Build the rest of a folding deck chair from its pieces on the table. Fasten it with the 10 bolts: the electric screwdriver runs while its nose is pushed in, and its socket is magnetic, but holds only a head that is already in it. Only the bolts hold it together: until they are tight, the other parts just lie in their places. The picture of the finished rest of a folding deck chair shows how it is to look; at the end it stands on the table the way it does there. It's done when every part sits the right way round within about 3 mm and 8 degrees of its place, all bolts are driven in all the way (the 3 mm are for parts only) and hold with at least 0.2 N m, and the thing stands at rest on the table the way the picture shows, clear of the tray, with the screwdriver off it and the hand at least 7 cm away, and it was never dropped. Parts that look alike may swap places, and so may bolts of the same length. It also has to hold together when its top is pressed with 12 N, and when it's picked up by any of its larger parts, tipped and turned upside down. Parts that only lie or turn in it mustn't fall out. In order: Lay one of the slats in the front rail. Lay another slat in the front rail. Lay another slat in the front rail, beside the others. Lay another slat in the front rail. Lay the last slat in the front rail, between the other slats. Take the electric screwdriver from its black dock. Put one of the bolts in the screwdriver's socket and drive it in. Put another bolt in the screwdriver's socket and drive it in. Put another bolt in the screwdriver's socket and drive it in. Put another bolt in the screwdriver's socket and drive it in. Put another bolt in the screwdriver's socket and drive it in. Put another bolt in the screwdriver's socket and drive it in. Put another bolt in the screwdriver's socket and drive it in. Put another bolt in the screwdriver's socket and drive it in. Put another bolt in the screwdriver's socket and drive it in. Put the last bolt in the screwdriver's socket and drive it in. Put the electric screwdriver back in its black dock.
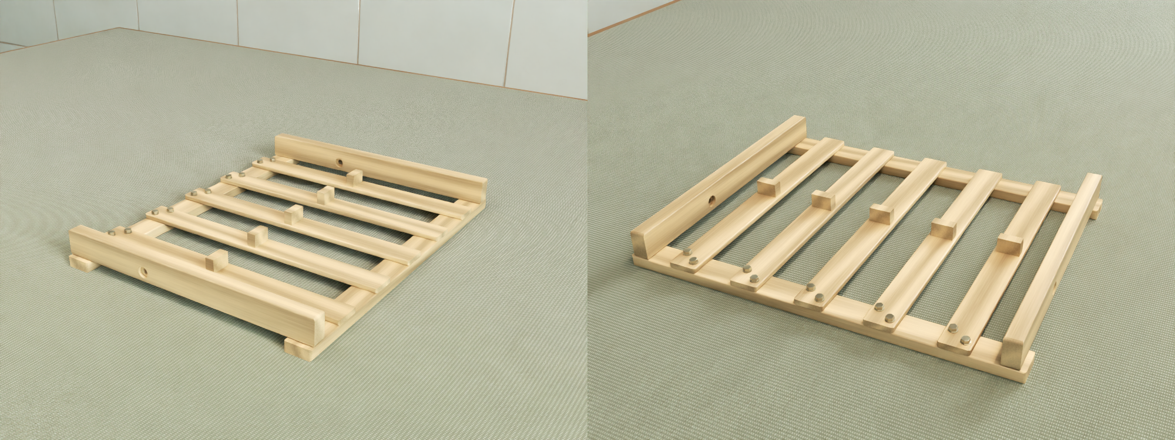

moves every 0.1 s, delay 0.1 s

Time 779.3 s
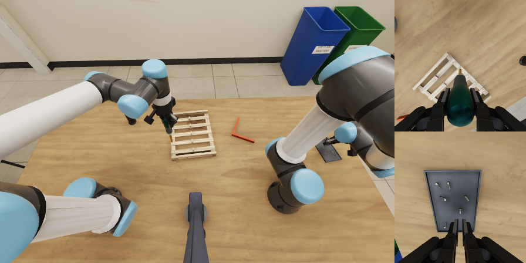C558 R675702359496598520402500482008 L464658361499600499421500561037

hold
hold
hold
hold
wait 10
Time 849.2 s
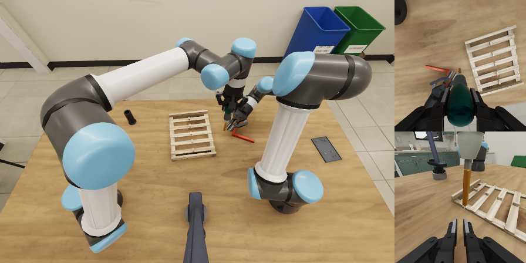C558 R544695379438540433426500568012 L534648374500600499402500518037

R528499495505493495495 L459502502500508500500
R536500491508491493500 L454502503500509501500
R543500488510489492500 L451501504500510501500
R548499487512487492500 L448502504501510501500
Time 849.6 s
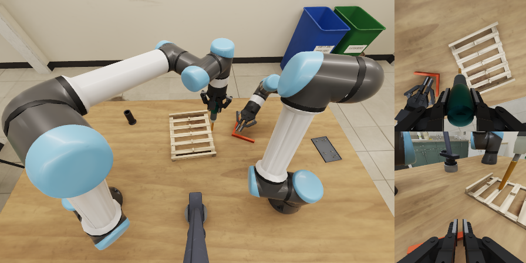C558 R561695376451553431418499557009 L512650375500600499405500532037

R549499487512487492500 L450504503501510501500
R550500488512487492500 L451503503500510501500
R550502489513486492500 L451502504500510501500
R549502488513486493500 L450501504500510501500
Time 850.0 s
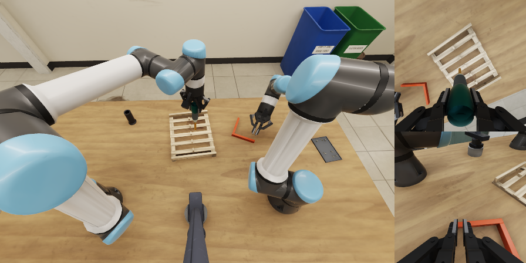C558 R580695371467568434410499544009 L493651376500600499411500545037

R548501488513487494500 L451501504500509501500
R550501487514487494500 L454503504500509501500
R550500486514486494500 L459504504500508501500
R549499487514486495500 L467506503500506501500
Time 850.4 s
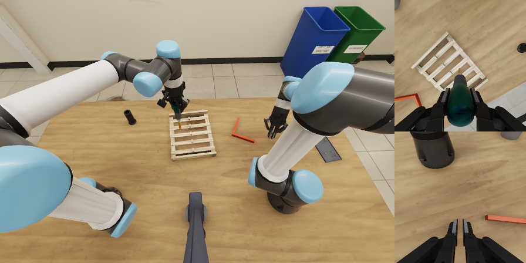C558 R601695366484582445404499526009 L473653378500600499418500557037

R549498487514486496500 L477508501501504501500
R548500487514487497500 L488510500
R548502487515487497500 L495509501500501500500
R550502487515487498500 L499506501
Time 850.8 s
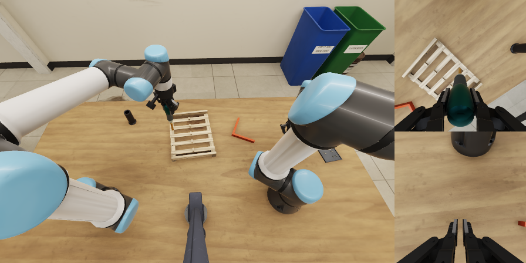C558 R622695360495592461400498507009 L464657379499600500421499561037

R550501488514487498500
R549499488514487499500
R548498489514487500500
R548498489514487501500
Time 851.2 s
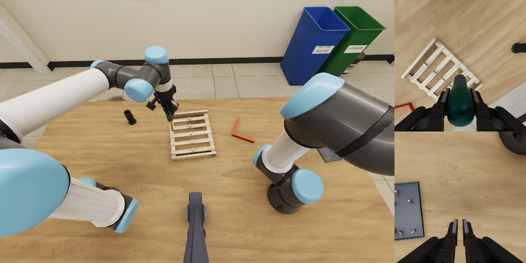C558 R644695355500598482401498488009 L464658379500600500421500561037

R547499489514487501500
R546499488514487502500
R545499489513488503500
R544500489513488503500
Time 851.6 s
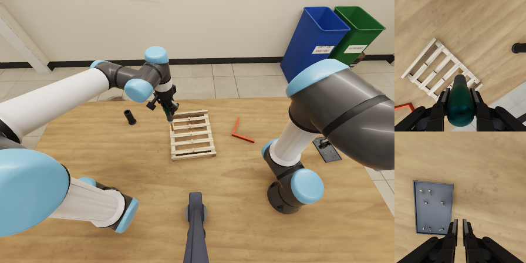C558 R664695350497600503405498469009 L464658379500600500421500561037

R540503489512489503500
R531510491509492503500
R521515495506495502500
R511515499
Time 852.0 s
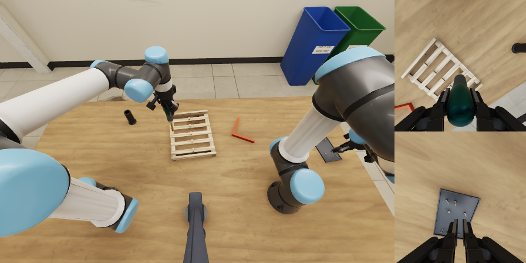C558 R680699346490598518411499455009 L464658379500600500421500561037

R504512500501499500500 L500499499
hold
R499502500
hold
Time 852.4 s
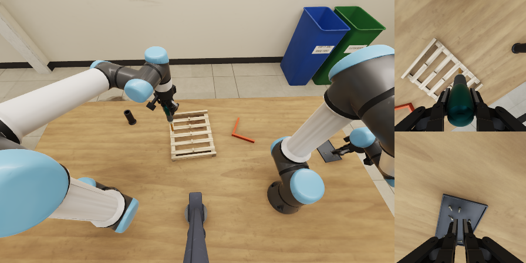C558 R681702346489598519411499454009 L464658378500600500421500561037

R500500500
hold
hold
hold
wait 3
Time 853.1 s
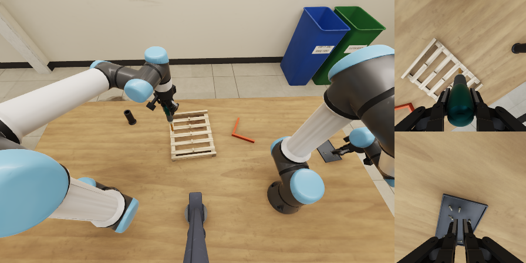C558 R681702346490598519411499454009 L464658378500600500421500561037

hold
hold
hold
hold
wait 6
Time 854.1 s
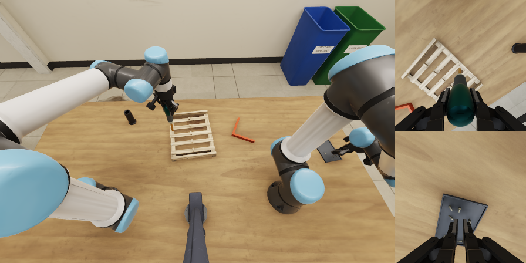C558 R681702346490598519411499454009 L464658378500600500421500561037

hold
hold
hold
hold
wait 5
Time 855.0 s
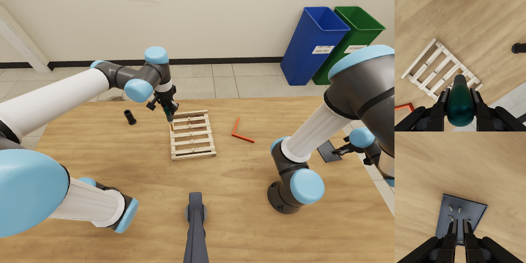C558 R681702346490598519411499454009 L464658378500600500421500561037

hold
hold
hold
hold
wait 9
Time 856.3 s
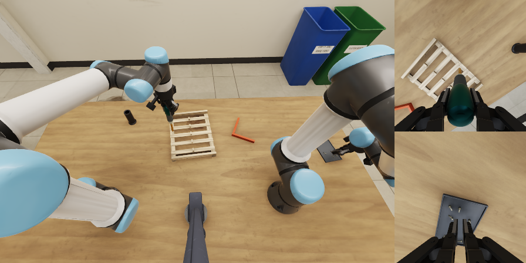C558 R681702346490598519411499454009 L464658378500600500421500561037

hold
hold
hold
hold
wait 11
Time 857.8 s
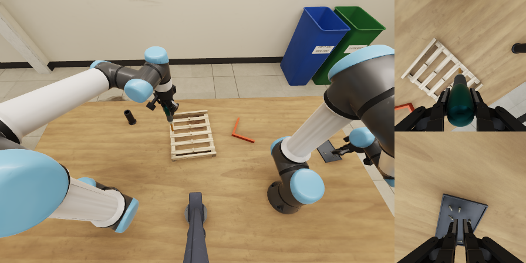C558 R681702346490598519411499454009 L464658378500600500421500561037

hold
hold
hold
hold
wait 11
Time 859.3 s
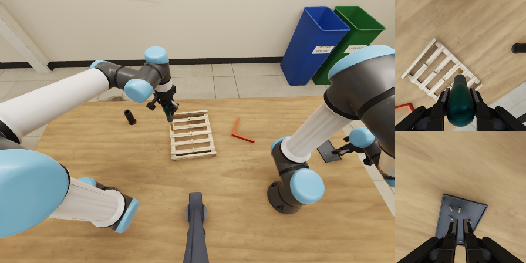C558 R681702346490598519411499454009 L464658378500600500421500561037

hold
hold
hold
hold
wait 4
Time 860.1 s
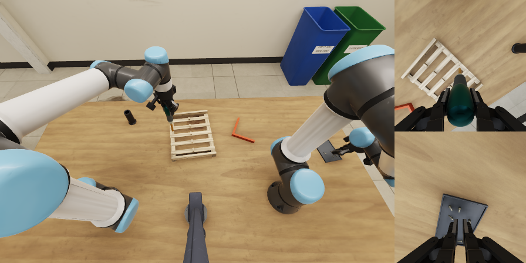C558 R681702346490598519411499454009 L464658378500600500421500561037

hold
hold
hold
hold
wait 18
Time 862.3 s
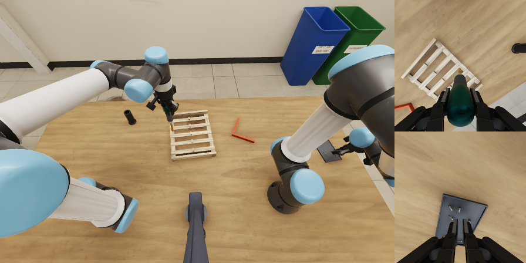C558 R681702346490598519411499454009 L464658378500600500421500561037

hold
hold
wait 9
R500501500
R501502500500499500500 L500501499
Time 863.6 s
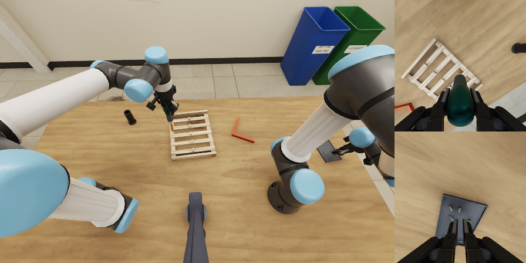C558 R681702346490598519411499454009 L464658378500600500421500561037

R502504499 L500503498
R502504499500498500500 L500504497
R501505500500498500500 L499504497
R501505500500498500500 L499504498
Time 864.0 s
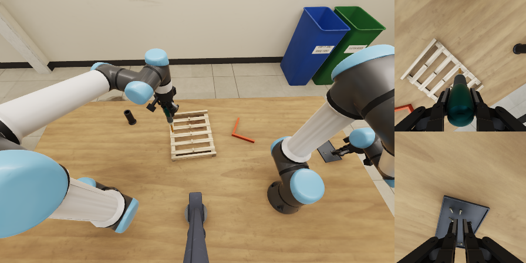C558 R682703346489598519412499452009 L464660378500600500421500561037

R501505499 L499503499
R501505499500499500500 L499503499
R500505500500499500500 L499503499
R499505500 L499503499
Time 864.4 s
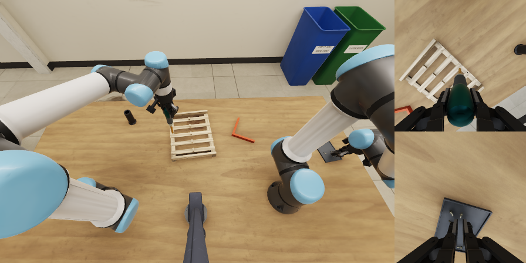C558 R682706346489598519413499451009 L463662377500600500421500561037

R499504500 L499502499
R499503501 L500502499
R500502501
R500502500
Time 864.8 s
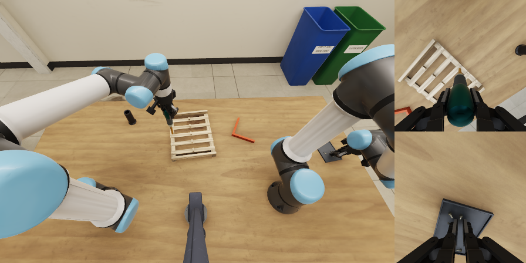C558 R682707346488598518413499450009 L463663377500600500421500561037

R500502499
R500502500
R500500500
hold
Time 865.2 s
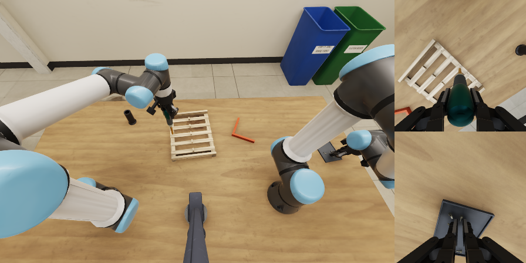C558 R682708346489598519413499450009 L463663377500600500421500561037

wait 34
L500500500
L500501500
L500501500
L500501500
